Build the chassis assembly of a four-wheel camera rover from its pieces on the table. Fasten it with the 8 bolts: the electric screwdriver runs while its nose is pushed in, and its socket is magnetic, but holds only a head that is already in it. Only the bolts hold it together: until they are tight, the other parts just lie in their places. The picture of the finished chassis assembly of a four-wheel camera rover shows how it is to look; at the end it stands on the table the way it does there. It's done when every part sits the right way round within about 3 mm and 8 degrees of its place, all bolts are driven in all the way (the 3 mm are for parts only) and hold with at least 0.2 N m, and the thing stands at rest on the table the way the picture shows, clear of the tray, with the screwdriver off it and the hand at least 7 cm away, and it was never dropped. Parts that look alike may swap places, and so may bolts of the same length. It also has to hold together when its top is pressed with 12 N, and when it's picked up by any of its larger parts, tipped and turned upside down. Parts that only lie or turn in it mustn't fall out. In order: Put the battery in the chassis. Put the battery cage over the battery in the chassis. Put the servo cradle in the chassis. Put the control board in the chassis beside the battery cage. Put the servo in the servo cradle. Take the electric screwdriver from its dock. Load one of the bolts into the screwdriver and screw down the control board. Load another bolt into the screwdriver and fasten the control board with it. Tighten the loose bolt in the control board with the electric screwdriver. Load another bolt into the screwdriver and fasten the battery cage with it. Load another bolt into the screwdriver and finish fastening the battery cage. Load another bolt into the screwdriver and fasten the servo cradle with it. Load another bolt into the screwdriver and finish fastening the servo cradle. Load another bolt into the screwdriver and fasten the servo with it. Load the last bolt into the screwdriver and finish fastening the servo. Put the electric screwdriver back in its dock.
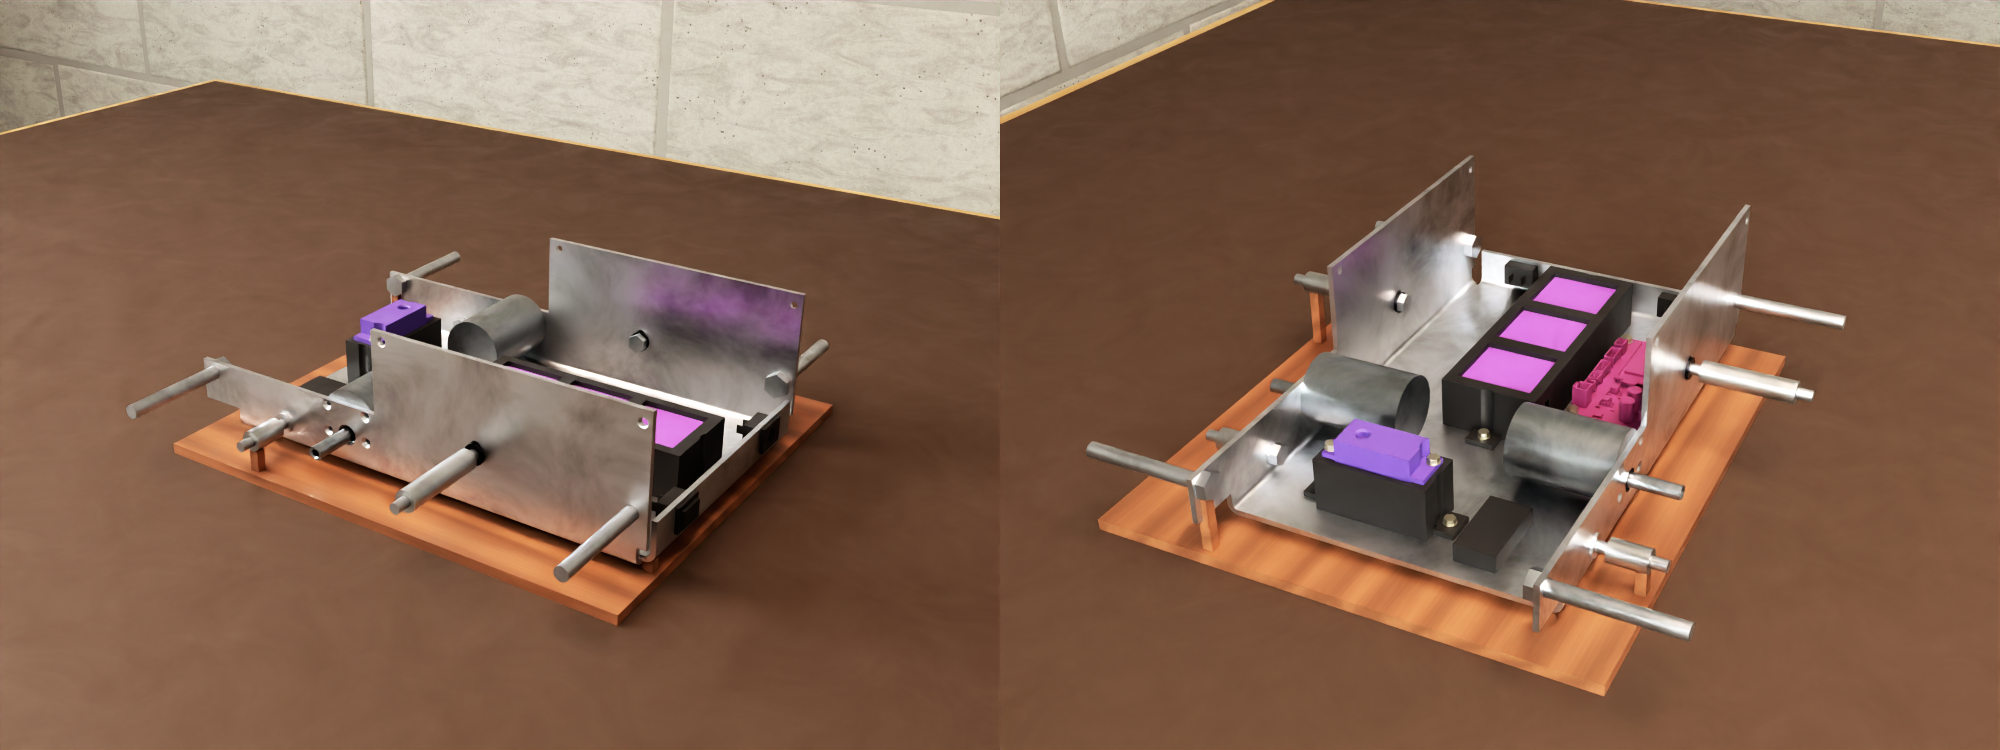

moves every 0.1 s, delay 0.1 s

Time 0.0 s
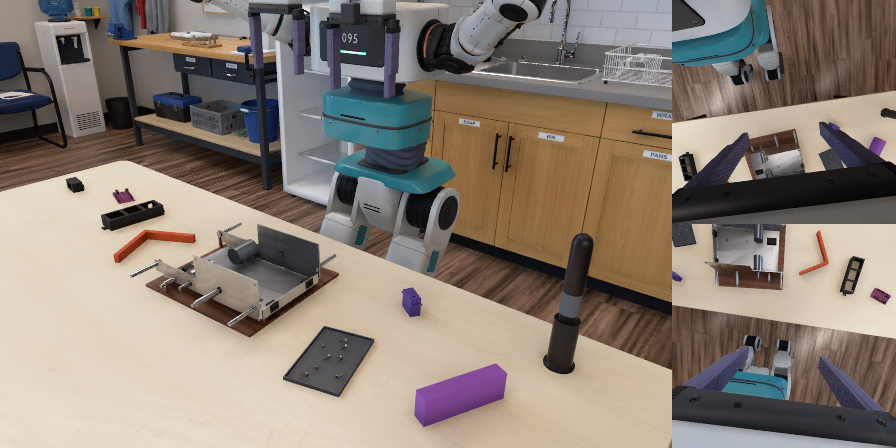C525 R467554582500600499425501566128e414505632 L514556526500600500575499434128e580509499

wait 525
R498500500
R494500501
R486500502
R478500503
R473501504e493507519
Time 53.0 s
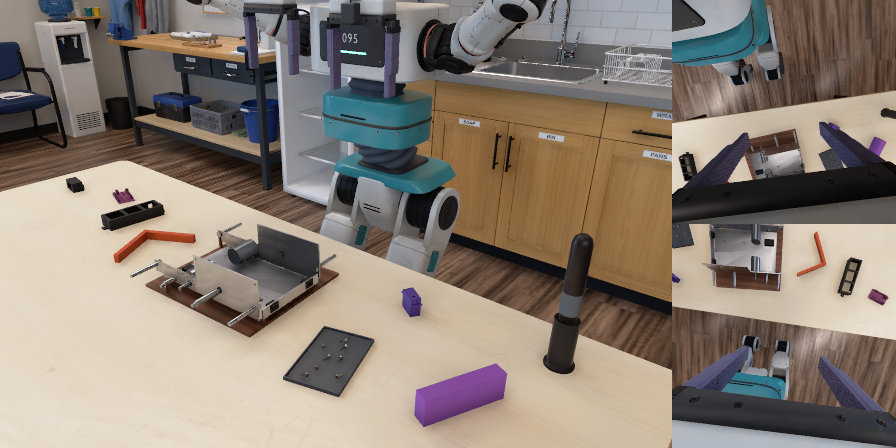C525 R459554583501600499425501566128e412508636 L514556526500600500575499434128e580509499

R473501506e495502524
R478500506
R486499504
R492500502
hold
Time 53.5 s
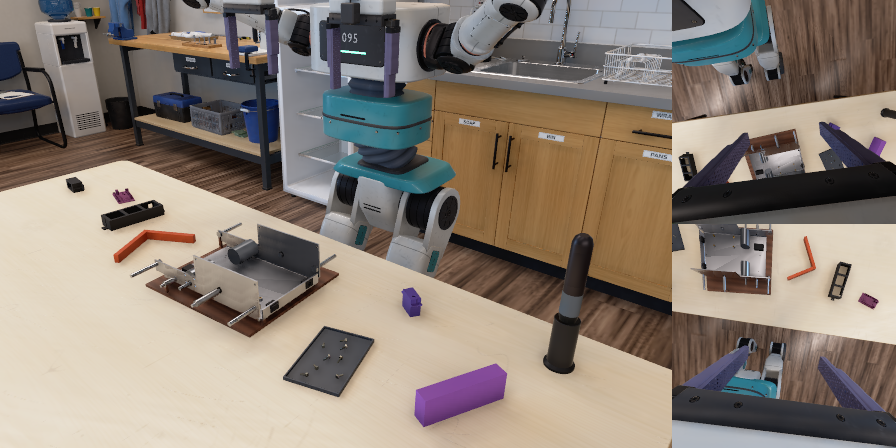C525 R451554585501600499425501566128e409510644 L514556526500600500575499434128e580508499

hold
hold
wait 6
R500500499 B500500503
R502500496500499500500 L504500499500499500500 B500500515
R505500490500497500500 L511500498500497500500 B500500532
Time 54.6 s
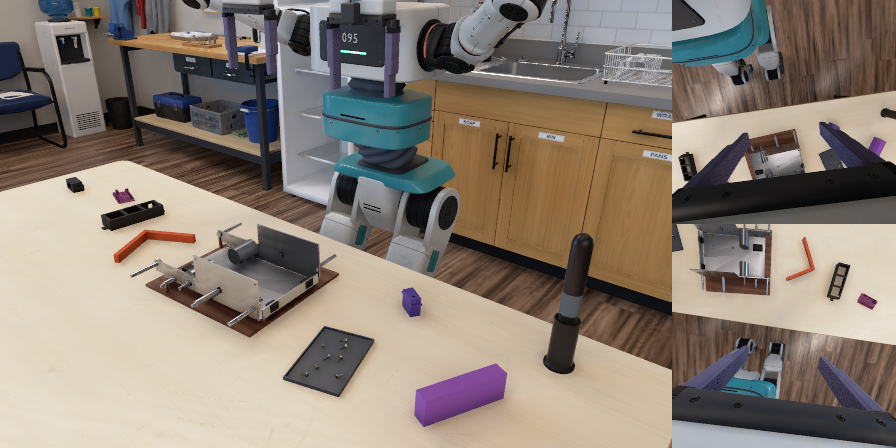C525 R451554584500600499424501566128e409509641 L515556526501600500576499435128e583509500

R508499484500494500500 L519500496500494500500 B500500548
R510499482500493500500e506494483 L522500496500493500500 B500500559
R509500485500495500500 L518500499500494500500 B500500564
R507500491500497500500 L512500501 B500500563
L504500501500499500500 B500500556
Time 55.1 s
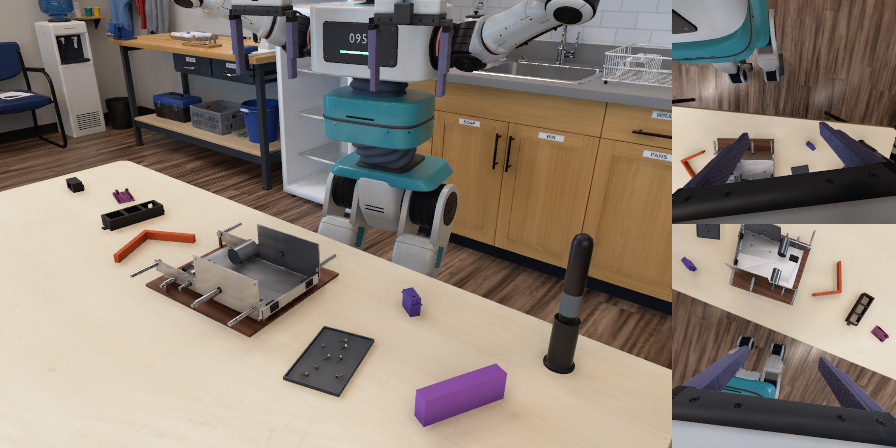C525 R467554560501600500408501538128e411507606 L546556525500600500593500463128e616511516

R497500503499501500500 L496500499500501500500 B500500544
R491500508499503500500 L488500498500503500500 B500500528
R487500513500505500500 L481500498500506499500 B501500511
R485500515500506500500 L478499497500507499500 B510500501
R487501512500506500500 L482500497500505500500 B525500498
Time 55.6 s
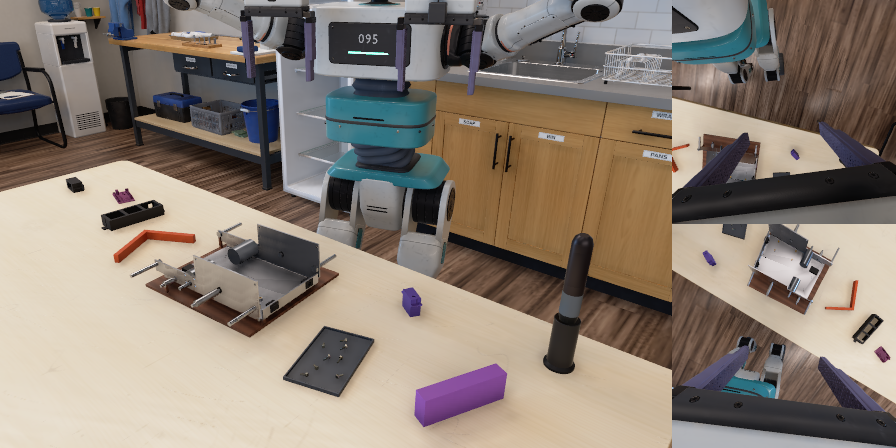C525 R469554557500600500406501534128e409509599 L549556525501600500594499466128e618509520

R492501505 L489501496500503500500 B540500500
R497501500501501500500 L495502496 B550500501
B553500500
B549500500
B538500500
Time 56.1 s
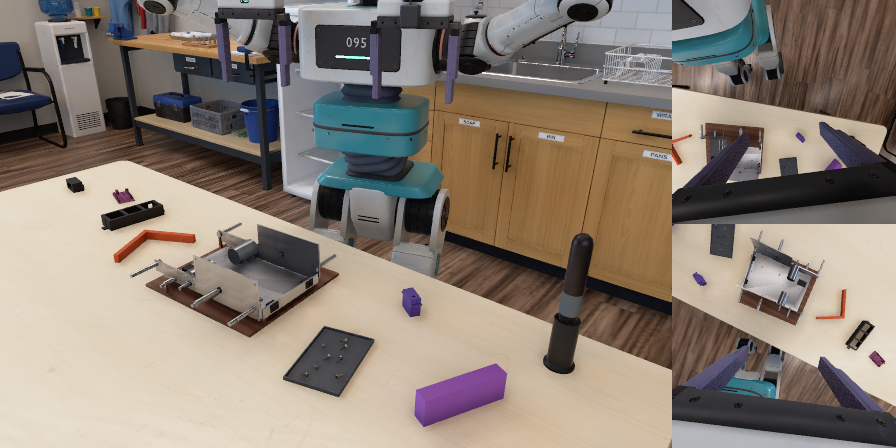C525 R456554538500600499408501539128e398509578 L535556502501600500592499462128e605509495

B523500500
L501499502 B508500500
hold
hold
hold
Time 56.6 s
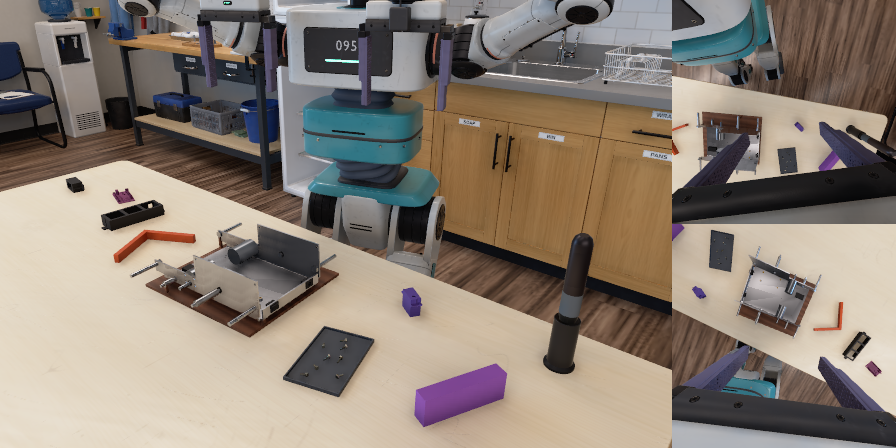C525 R453554530500600500408501538128e395509573 L532556495501600499592499462128e603509490

hold
hold
hold
hold
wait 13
L499500500 B502500496
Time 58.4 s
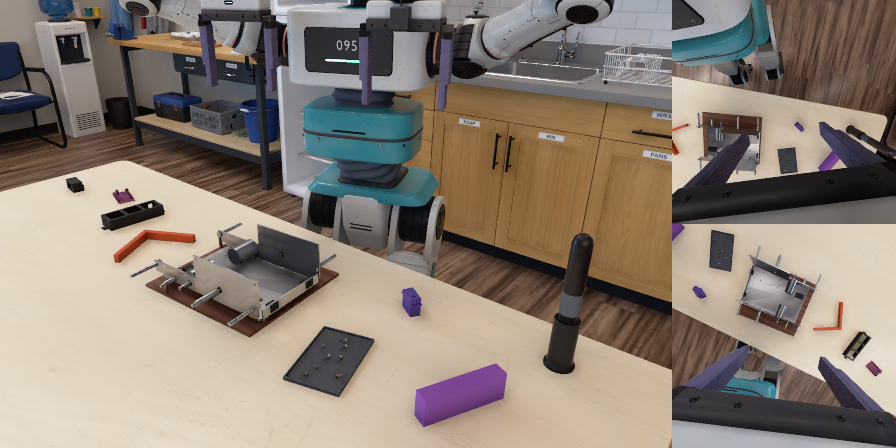C525 R453554530500600499408501539128e395509573 L532556495501600499592499462128e603509490

R497500503500501500500 L496500500500501500500 B506500483
R492500508500504500500 L488500498500504500500 B513500466
R488501514500506500500 L480500498500506500500 B520499451
R488501515500506500500 L478500499500506500500 B524498440
R491500514500505499500 L482501501500505500500 B526498436
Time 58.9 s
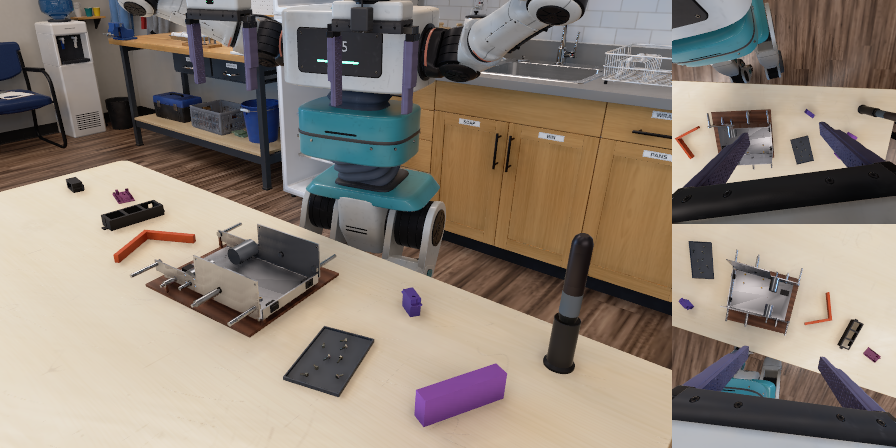C525 R436554540500600499420501560128e389510590 L504556487501600499580499440128e578508471

R496499510500504499500 L489500502500504500500 B525499437
L497500500 B522499444
R502500497501499501500 L504500498500499500500 B517499456
R504500490501496501500 L511500498500496500500 B511500472
R506500484500494500500 L518499496500494501500
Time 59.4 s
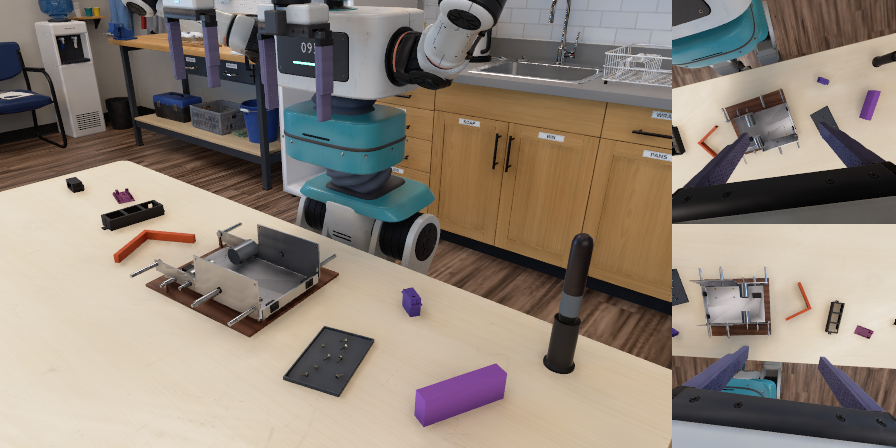C525 R425554546500600499431500572128e386511605 L483556482501600499570499428128e548508453

R507500482500493500500 L522499495500493501500
R507499485500494500500 L519500496500494500500
R503500491 L510500498
R500501496
hold
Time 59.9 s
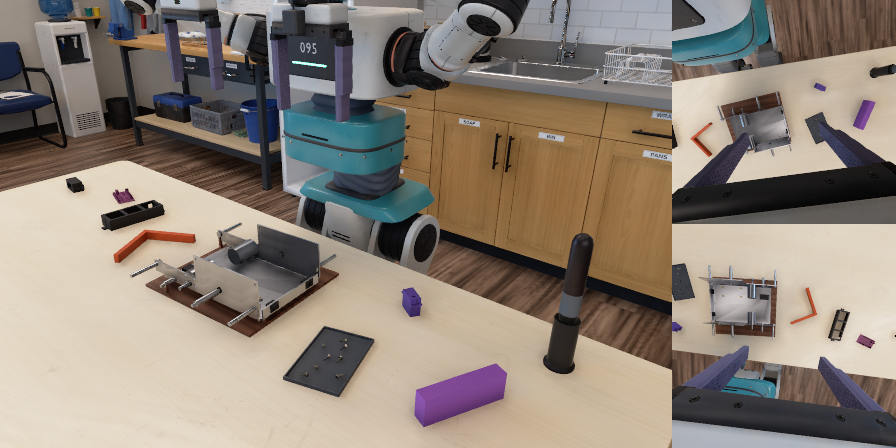C525 R428554540500600500425501567128e387510598 L491556481501600499575499434128e556509453

hold
hold
R500500499500499500500 L501500500500499500500
hold
R500500500500500500500 L500500500500500500500
R500500501 L499500500
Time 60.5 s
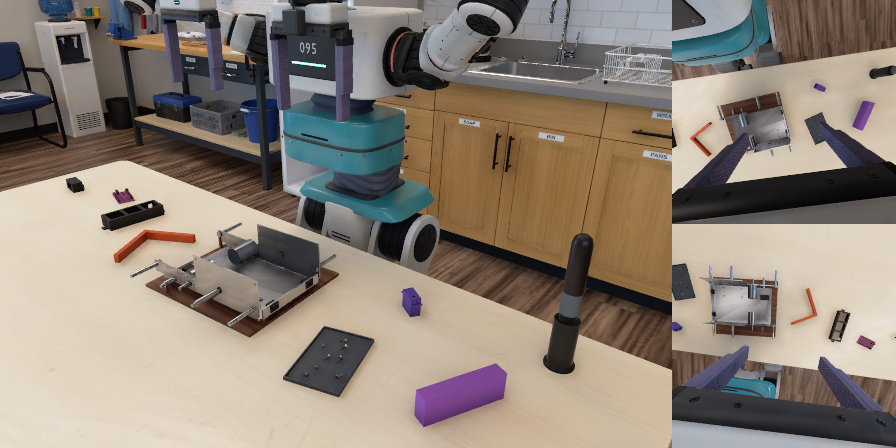C525 R428554539500600499425501566128e387510598 L491556481501600499575499434128e556509453

hold
hold
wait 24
L501501498500501500460
L502504494500501500460
L504509487500501500460
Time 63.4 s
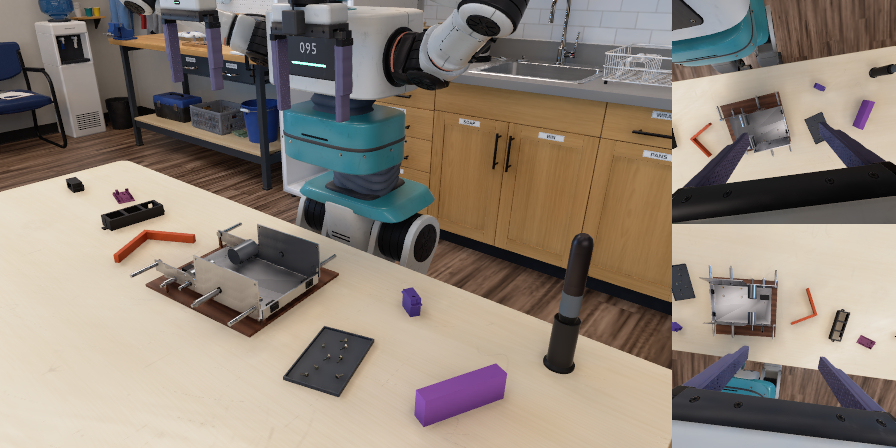C525 R428554540500600499425501566128e387510598 L491557480501600499575499433128e557510452

L507514477500502500500
L511519469500504500460
L513523464500504500460
L515524462500504500460
L518524463499505500480
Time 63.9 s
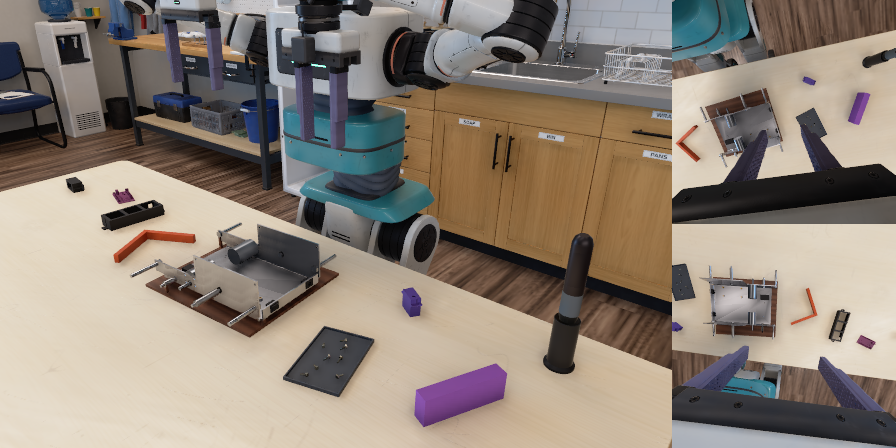C525 R428554540501600499425501566128e387510598 L497567463501600500570500429041e567521451

L522525466499505500500
L527527470499505500500
L531528474499505500500
L533528478500505500500
L533528480500505500500
